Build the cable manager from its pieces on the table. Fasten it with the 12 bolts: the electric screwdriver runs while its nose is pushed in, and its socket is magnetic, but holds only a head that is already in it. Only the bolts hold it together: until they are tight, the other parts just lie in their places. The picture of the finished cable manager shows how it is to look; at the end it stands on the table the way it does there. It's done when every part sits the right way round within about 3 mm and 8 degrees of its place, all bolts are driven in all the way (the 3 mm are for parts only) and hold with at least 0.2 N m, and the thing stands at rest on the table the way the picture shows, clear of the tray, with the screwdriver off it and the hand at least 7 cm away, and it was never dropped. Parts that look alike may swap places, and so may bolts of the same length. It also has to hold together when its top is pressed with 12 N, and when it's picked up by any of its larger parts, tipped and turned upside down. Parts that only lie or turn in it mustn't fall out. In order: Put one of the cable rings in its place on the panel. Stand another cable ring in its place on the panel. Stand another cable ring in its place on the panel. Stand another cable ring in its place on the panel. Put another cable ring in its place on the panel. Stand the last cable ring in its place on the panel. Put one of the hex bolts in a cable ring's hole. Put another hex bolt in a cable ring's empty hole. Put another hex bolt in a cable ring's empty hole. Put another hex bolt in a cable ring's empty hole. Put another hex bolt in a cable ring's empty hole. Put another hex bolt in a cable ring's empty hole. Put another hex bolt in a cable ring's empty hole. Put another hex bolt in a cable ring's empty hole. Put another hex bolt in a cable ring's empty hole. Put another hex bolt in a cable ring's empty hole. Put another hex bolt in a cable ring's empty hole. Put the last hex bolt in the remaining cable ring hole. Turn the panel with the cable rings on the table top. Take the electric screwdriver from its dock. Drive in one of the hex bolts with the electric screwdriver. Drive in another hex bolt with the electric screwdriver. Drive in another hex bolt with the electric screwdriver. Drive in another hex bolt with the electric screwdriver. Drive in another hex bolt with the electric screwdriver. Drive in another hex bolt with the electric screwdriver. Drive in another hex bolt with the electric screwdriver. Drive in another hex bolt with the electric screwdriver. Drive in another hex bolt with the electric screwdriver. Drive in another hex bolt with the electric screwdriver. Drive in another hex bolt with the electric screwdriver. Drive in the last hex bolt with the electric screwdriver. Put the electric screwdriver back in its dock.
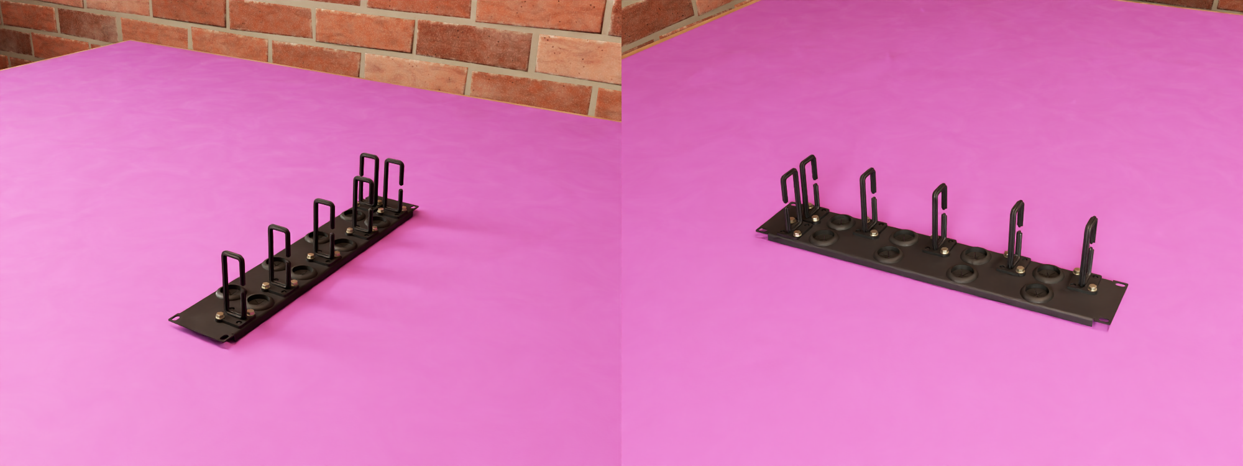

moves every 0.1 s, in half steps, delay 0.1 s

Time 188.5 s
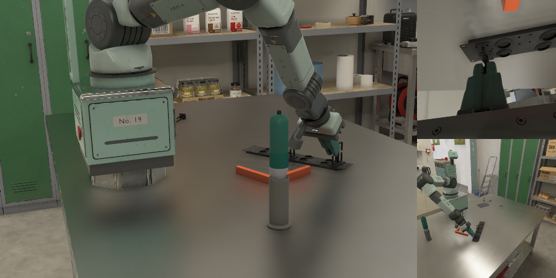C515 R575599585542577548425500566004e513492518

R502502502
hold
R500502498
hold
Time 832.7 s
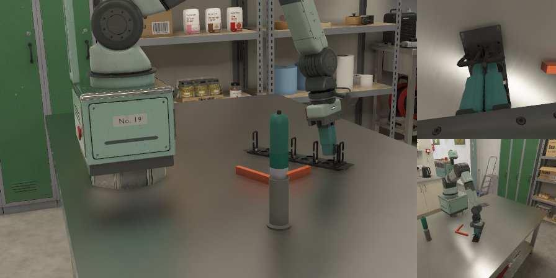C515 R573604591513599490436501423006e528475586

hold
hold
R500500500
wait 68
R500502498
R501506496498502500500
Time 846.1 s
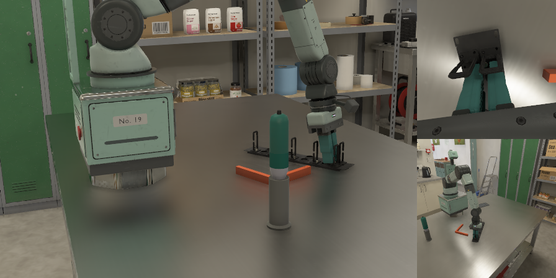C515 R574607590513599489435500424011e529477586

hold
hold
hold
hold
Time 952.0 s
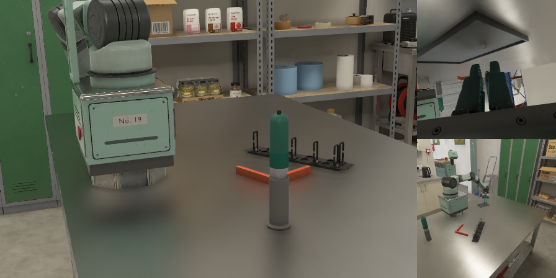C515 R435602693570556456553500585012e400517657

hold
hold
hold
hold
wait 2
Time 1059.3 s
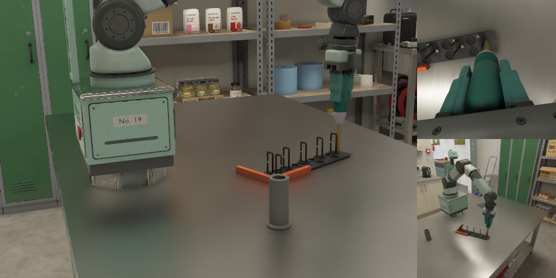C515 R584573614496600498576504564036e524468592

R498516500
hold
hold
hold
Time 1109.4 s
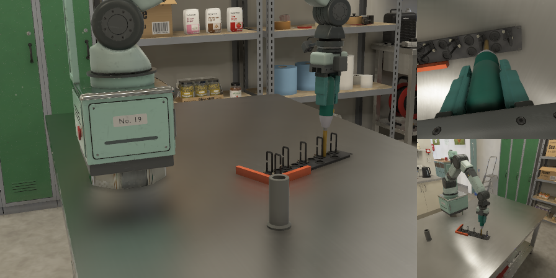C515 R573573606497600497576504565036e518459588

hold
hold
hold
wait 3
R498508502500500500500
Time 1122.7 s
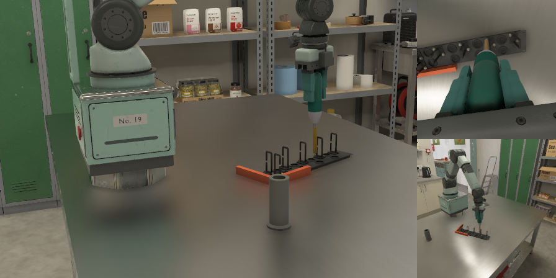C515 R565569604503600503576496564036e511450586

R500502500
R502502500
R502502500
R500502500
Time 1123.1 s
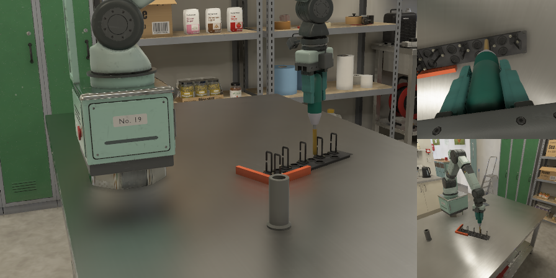C515 R565570604503600503576496564036e511451586

R498502500
R498506498
R498508498
R500508498
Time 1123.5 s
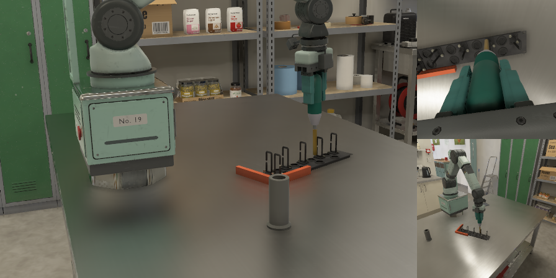C515 R565571604503600503576495564036e511451586

R498510500
R498510500
R498508502
R500510500
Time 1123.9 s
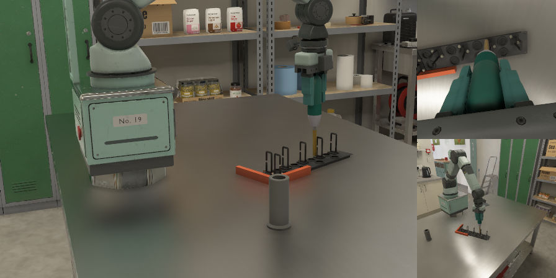C515 R565572604503600503576496564036e512452586

hold
R500510498
hold
hold
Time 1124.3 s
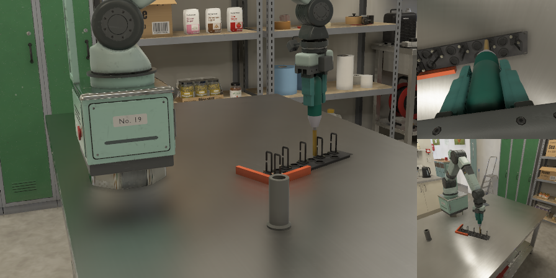C515 R565572604503600503576496564036e512452586

hold
hold
hold
hold
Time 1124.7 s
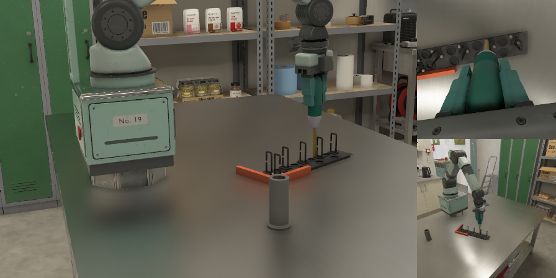C515 R565572604503600503576496564036e512452586

hold
hold
hold
hold
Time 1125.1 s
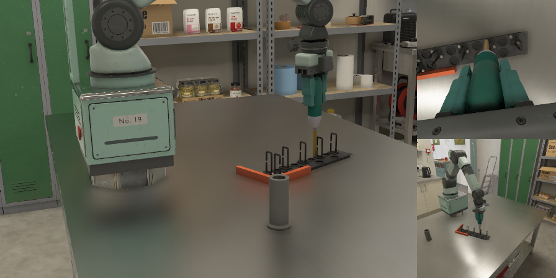C515 R565572604503600503576496564036e512452586

hold
R500508498
R500510498
hold
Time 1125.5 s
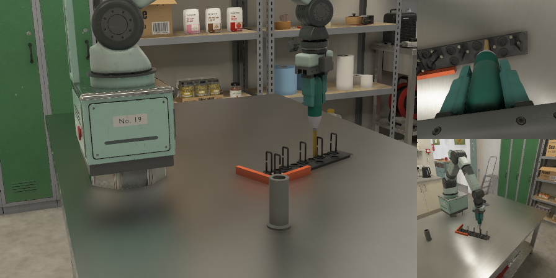C515 R565572604503600503576496565036e512452586

hold
hold
hold
R500510498
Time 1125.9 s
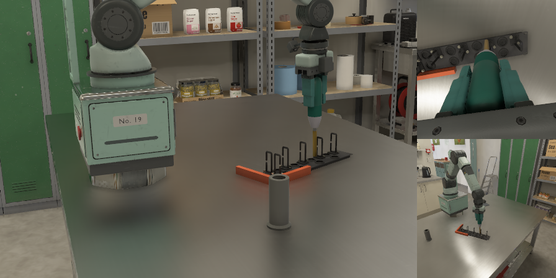C515 R565572604503600503576496565036e512452586

hold
hold
R498510498
hold
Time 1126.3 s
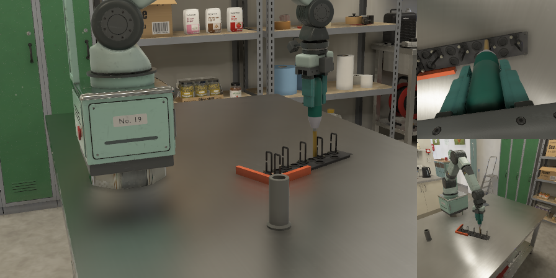C515 R565573604503600504576496565036e513452586

hold
hold
hold
hold
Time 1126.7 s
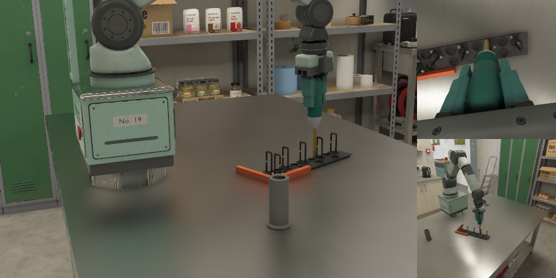C515 R565573604503600504576495565036e513452586

hold
hold
hold
R497508496500502500500
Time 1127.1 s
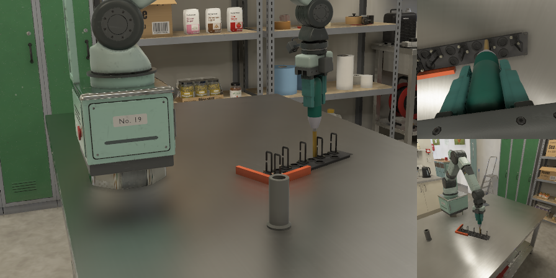C515 R565573604503600504576495565036e513452586

hold
hold
R500508498
hold
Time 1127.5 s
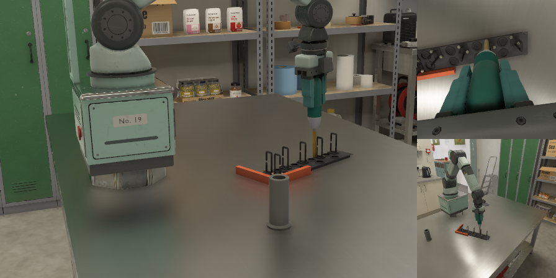C515 R565573604503600504576495565036e512452586

hold
hold
hold
hold
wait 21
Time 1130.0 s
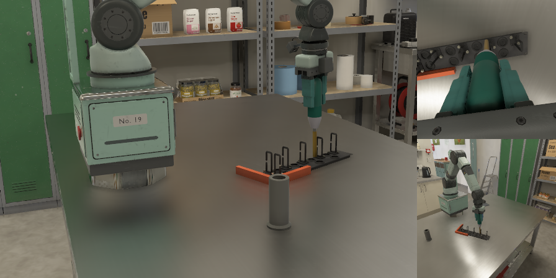C515 R565573604503600504576495565036e513452585

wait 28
R497502496502500498500
R495496491508502497500
R489500479517502493500
R483506470525500490500
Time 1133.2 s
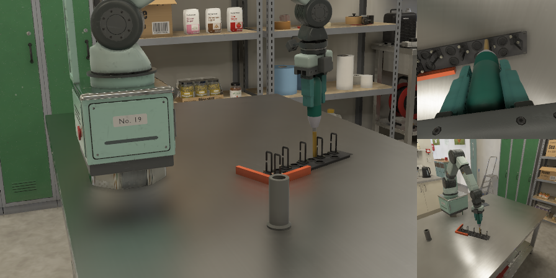C515 R564572602505600508576491564036e512451583

R482508462531500489500
R482512458533500489500
R482516458531500489500
R484516462527500492500
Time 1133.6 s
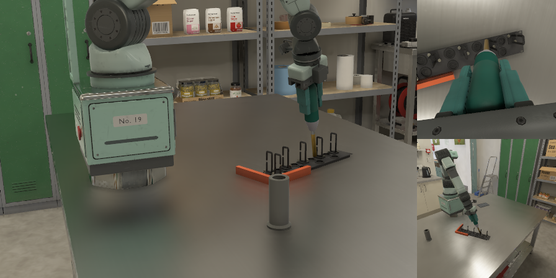C515 R560574593516592535574465558036e509454550

R490508471517500495500
R494496485508500499500
R500484500492500503500
R503476508481500507500e501460575
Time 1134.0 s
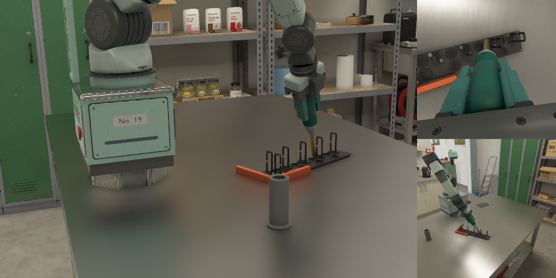C515 R559574589517590541573461556036e507456541

R504472514471500510500
R504470516468500513500
R509472517466500515500
R512480512466500517500
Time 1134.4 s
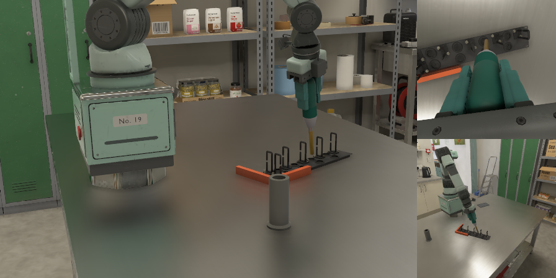C515 R560569592508598520576481563036e507447566

R512490510468500515500
R511496506472500514500
R507502503479500511500
R504506501489500506500
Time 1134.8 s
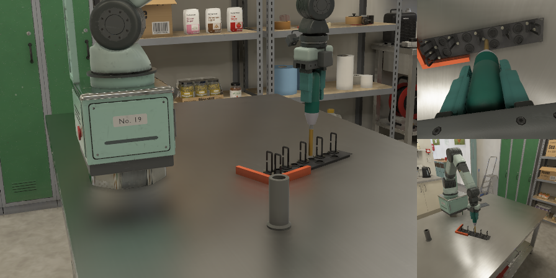C515 R562568594497600500576502564036e510449581

hold
R500500500
hold
hold
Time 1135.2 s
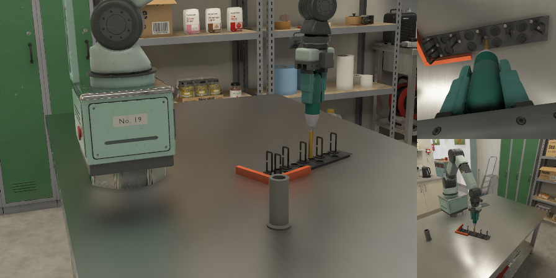C515 R562569594497600498576504564036e511450582

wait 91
R498498502
R497500505
R495502505
R495502505
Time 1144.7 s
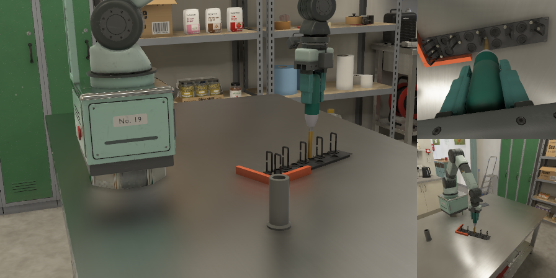C515 R562569595497600498576504564036e510450583

R495502505
hold
R500502500
R502502500
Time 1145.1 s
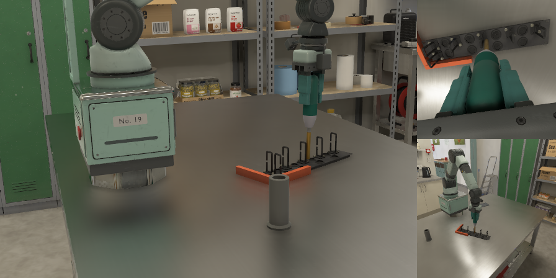C515 R561570595497600498576504564036e511450583

R500502500
R500502500
R500504498
R498506498
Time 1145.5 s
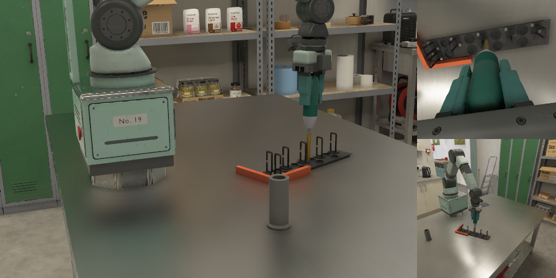C515 R561570595496600498576504564036e511450583

R498508498
R498508500
R500510500
R500510500
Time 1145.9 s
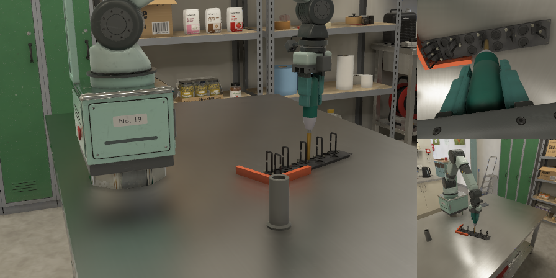C515 R561571595497600498576504564036e511450583

R498510500
R498510498
hold
R500508500
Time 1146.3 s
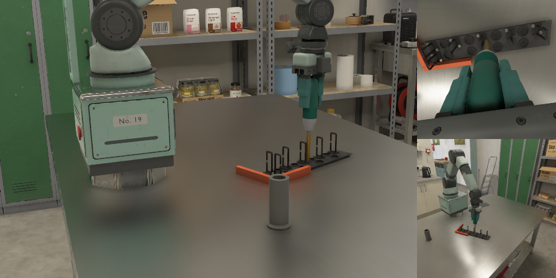C515 R561572595497600498576504564036e512451583

hold
R502508500
hold
hold
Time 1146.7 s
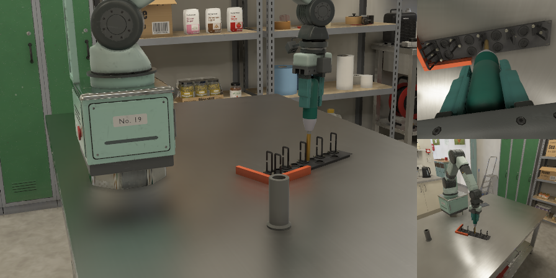C515 R561572595496600498576505564036e512451583

hold
hold
hold
hold
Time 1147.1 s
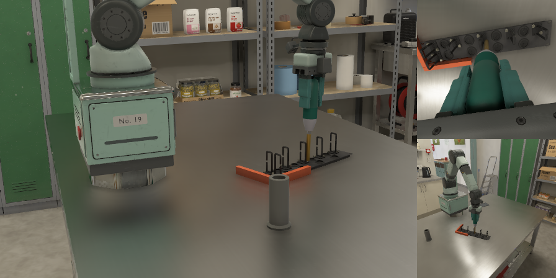C515 R561572595496600498576505564036e512451583

hold
hold
hold
R498508500
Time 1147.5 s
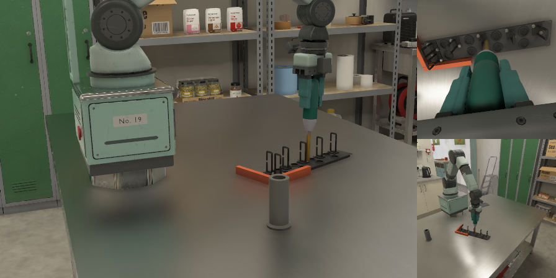C515 R561572595496600498576505564036e512451583

hold
R498508500
R498508500
hold
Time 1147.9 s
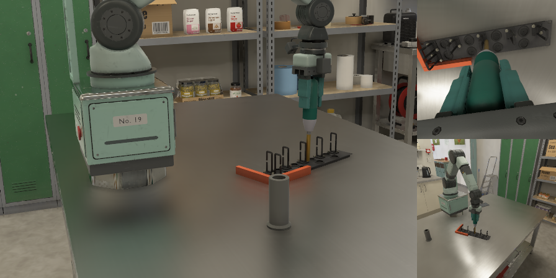C515 R561572596496600497576504564036e512451584

hold
hold
hold
R498508502
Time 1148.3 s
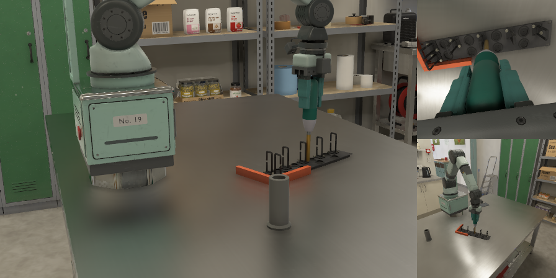C515 R561572596497600497576504564036e512451584

hold
hold
R498508500
hold
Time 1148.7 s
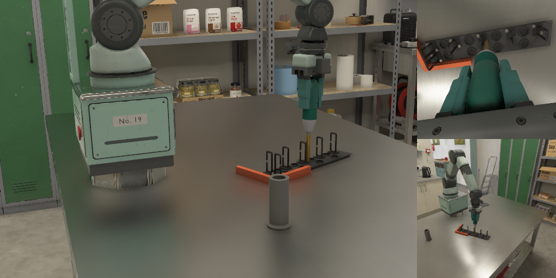C515 R561573596497600497576504564036e512451584

hold
R498508502
R498510502
hold
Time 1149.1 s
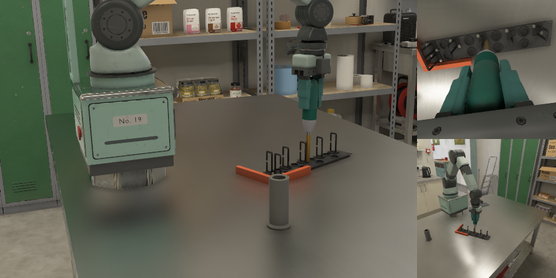C515 R561573596497600497576505564036e512451584

R498508502
hold
R500508502502500500500
R500508500
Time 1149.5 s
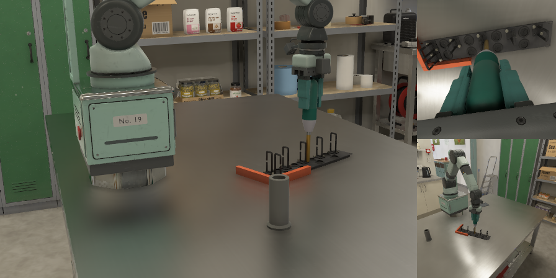C515 R561573596497600497576505565036e512451584

hold
hold
hold
hold
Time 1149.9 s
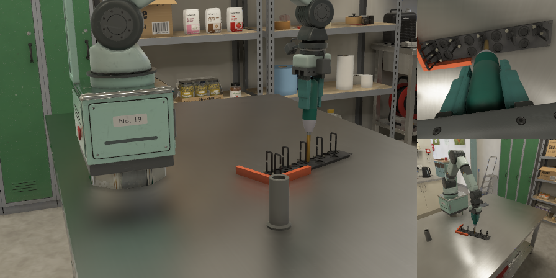C515 R561573596496600497576505565036e512451584

hold
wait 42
R503504504498500502500
R509498509495500507500
R519500515488500516500
